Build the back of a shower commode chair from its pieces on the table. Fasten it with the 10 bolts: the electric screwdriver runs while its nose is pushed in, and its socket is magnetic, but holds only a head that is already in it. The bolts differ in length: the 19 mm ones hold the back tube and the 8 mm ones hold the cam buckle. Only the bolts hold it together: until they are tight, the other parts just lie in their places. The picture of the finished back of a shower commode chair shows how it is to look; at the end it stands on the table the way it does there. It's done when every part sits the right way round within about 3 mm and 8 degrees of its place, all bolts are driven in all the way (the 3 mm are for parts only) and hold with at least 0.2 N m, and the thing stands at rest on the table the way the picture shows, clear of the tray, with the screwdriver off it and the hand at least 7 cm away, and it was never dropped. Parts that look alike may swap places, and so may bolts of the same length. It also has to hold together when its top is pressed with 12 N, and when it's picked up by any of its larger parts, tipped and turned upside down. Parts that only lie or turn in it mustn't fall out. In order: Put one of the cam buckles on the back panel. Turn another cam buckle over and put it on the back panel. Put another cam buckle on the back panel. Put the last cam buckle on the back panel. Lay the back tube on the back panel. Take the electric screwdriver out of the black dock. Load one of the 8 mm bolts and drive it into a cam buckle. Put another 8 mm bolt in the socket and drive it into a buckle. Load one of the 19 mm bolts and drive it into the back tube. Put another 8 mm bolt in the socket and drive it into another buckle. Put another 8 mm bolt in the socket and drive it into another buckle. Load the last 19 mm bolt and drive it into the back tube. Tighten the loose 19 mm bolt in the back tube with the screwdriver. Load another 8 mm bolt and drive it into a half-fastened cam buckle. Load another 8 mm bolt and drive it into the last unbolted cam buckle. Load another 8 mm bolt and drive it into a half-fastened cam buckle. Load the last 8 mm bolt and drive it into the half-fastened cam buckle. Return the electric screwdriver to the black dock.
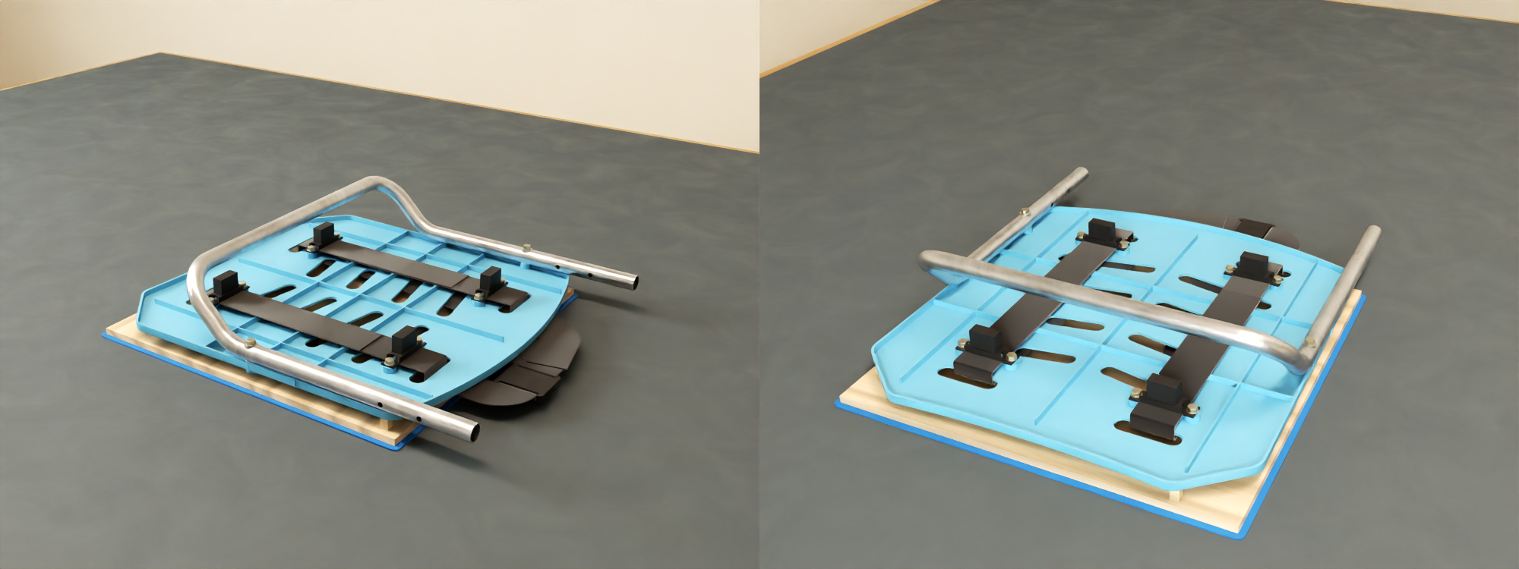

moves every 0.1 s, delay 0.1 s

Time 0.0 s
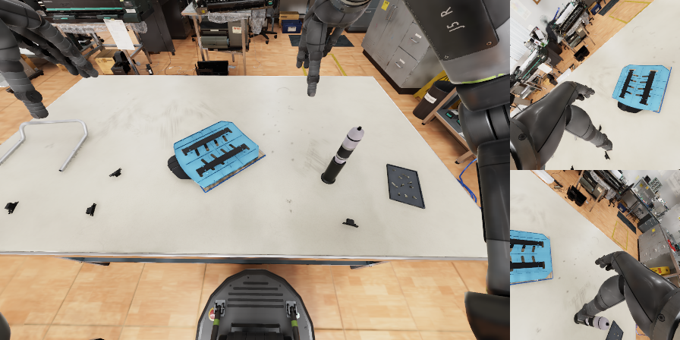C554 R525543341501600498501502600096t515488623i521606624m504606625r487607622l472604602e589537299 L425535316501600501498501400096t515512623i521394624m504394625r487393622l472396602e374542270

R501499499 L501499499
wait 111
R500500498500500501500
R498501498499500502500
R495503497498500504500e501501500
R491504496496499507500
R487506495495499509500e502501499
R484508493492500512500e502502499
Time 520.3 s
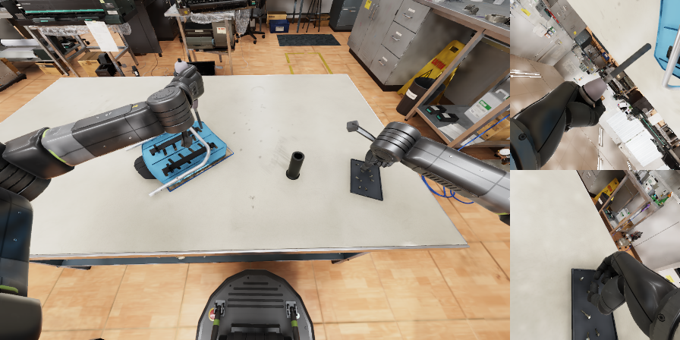C554 R595619340499600498575502566000t518536606i519558608m506544574r490540566l479539560e627567262 L442564377431509572428486432000t536438604i520465572m506466571r491471567l479472566e391559289

hold
hold
Lm499490483
hold
hold
hold
hold
Lm500490484
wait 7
Lm501490484
hold
Lr499486486
hold
hold
hold
hold
hold
R498499501t500502500i500498500 Lm500490484
R494501507t500502499i500497499l500500499e496500509
R489503513t501506497i501494497m500500497r500501498l500500498
R486505517t502513493i503488493r500500497l500500497
R487505516t503518488i504483488m500500497r500500497 Lr498486487
R492505510t502517489i503484490m500500497r500500497l501500497
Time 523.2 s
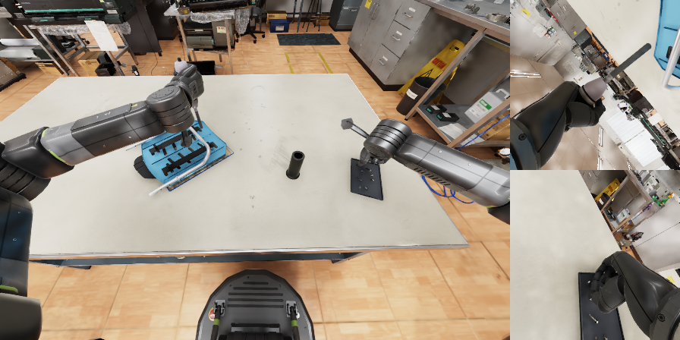C554 R592620344499600498575502566000t518541604i519552605m506543572r490540564l479539558e624567266 L442564377431509572428486432000t536438604i520465572m506466571r492471567l479472566e391558289

R496504503t502518488m500500497r500500497
R499505499i504484489m500500497r500500497l501501498 Lm499489484
R499504498t503519487i504483488m500500497r500500497l500500498
Rt503519486m500500497l500500498
R500500499m500500497r500501497l500500498
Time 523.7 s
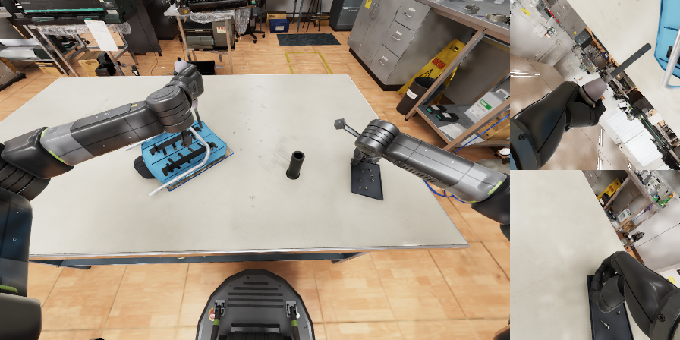C554 R590623347499600498575502566000t518542605i519552606m507544567r490540560l479540554e622569269 L442564377431509572428486432000t536438604i520465572m505466571r491471567l479472566e391558289

R503499496t503520486i504482487m500500497l500501498
R506500493m500501498
R508499490r500501499l500501499
R507498491 Lm500489484
R503494495t502513490i503488491m500500503r500500501l500500501
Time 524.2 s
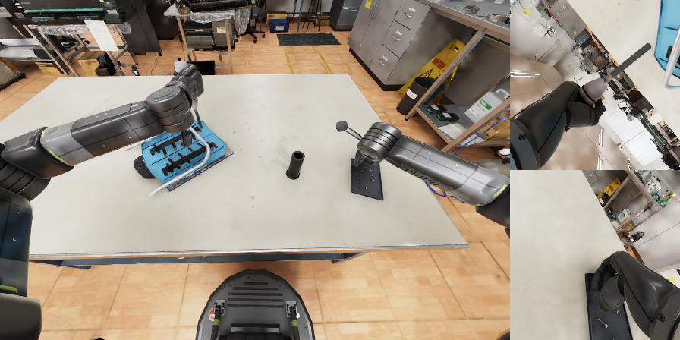C554 R591624345499600498575502566000t518542606i519551607m507544563r490541557l479541551e623569267 L442564377431509572428486432000t536438604i520465572m505466571r491471567l479472566e391558289

R500490499t500502497i500499498m500500506r500499504l501499505
Rt499494500i499506501m500499509r500499508l500499504
R499495500i499506501m500500504l500499506
Ri499505501m500500502
Rt500498501m500500502r500500502l500499503 Lm501489484
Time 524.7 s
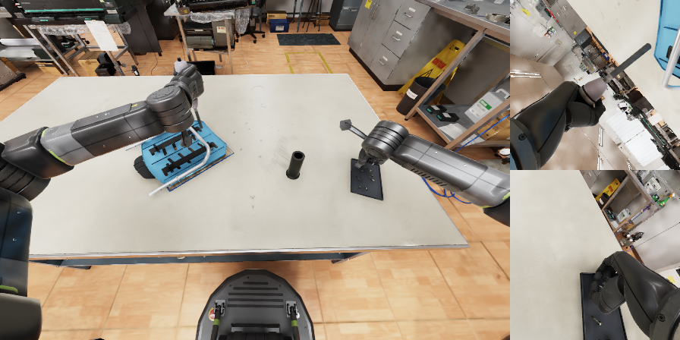C554 R592621344499600498575502566000t517538606i519556607m507544571r490540564l479540556e624568266 L442564377431509572428486432000t536438604i520465572m505466571r491471567l479472566e391558289

hold
Rm499500502
Rm499500502
hold
Rm500500501
hold
Lm500489484
hold
hold
Li502490482
hold
hold
hold
hold
Lm499489484
hold
hold
hold
hold
Ll498488482
Lm500489484
hold
Li501490483r498486486l499488481
hold
hold
hold
hold
Li502490483
Lm501489484
hold
hold
hold
hold
Ll500487481
Lm500489484
hold
Ll499488481
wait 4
R499493499500498500500 Ll498488481
R499487497500496500500
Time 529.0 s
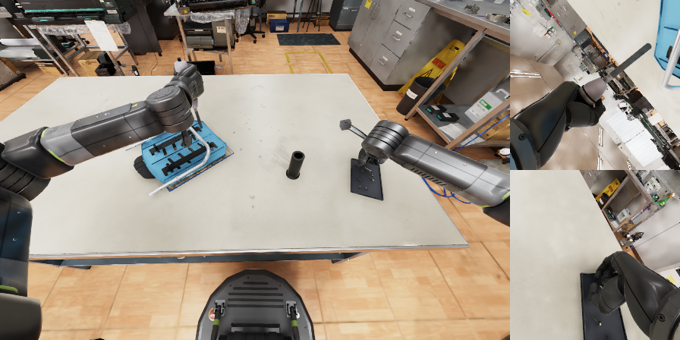C554 R592621344499600498575502566000t517536607i518559608m506543574r490540565l478539559e624568266 L442564377431509572428486432000t536438604i520465572m506466571r491471567l479472566e391558289

R501481484500487500500 Lr499486487
R503482467500477500500
R504488455500468500500 Lm499489484
R503497454500466501500 Ll499488481
R502506465500473501500
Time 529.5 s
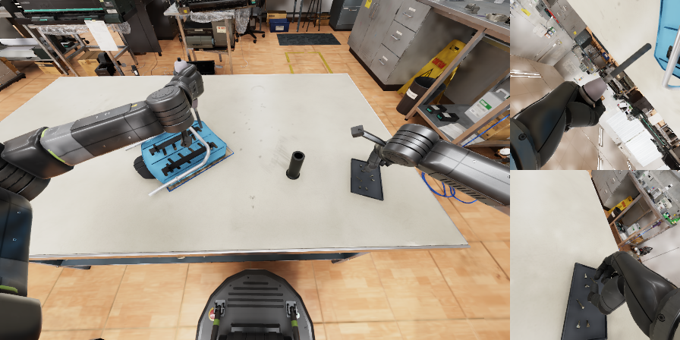C554 R593615333500600498550502586000t517536607i518559608m506543574r490540565l478539559e633560247 L442564377431509572428486432000t536438604i520465572m505466571r491471567l479472566e391558289

R501512479500483501500 L499499500
R499512491 Lr498486487
hold
hold
R500498499 Lm500489485
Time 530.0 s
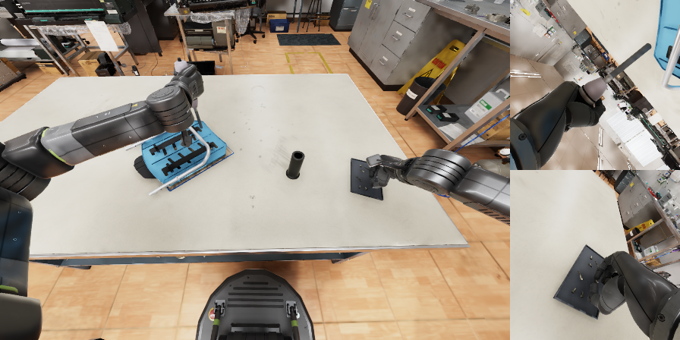C554 R594619325500600497532502595000t517536607i518559608m506543574r490540565l478539559e635558240 L442564378431509572428486432000t536438604i520465572m505466571r491471567l479472566e391558290

hold
hold
Ll500487481
hold
Ll499488481
Lm501489484
hold
hold
hold
Lr498486486
hold
hold
Lm500490484
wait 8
Lm499490484
hold
hold
hold
hold
Lm500490484
hold
Lr499486487
hold
hold
hold
hold
Lm501490484
hold
hold
hold
hold
R497499500
R491500503t501502499i501497499m500500499 Ll498488480
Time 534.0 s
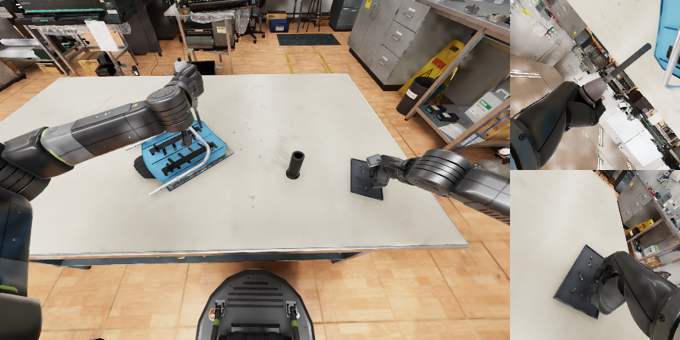C554 R594619325500600497532502595000t517536607i518559608m506543574r490540565l478539559e635558240 L442564377431509572428486432000t536438604i520465572m506466571r491471567l479472566e391558290

R485502506t501506497i501494497m500500497r500500497l501501498 Lm500490483
R481503508t501510494i502490494m500500497 Lr498486486
R481503508t501511494i502490495m500500497r500500497l501501497e494507520
R481503508t502515491i503487492m500500497r500500497 Ll499488481
R484503507t502517490i502485491m500500497l500500498
